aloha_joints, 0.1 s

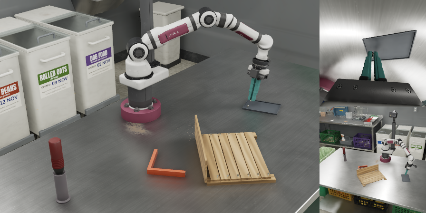R joints -52 63 60 -29 81 119, 317 364 36, -6 -21 -98, 100 2 -6, 6. Camera 1293 -1259 952, -61 65 -45, 74 67 -3
[-0.900, 1.094, 1.054, -0.502, 1.410, 2.080, 0.08]

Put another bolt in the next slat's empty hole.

[-0.784, 1.097, 1.049, -0.442, 1.509, 1.837, 0.00]
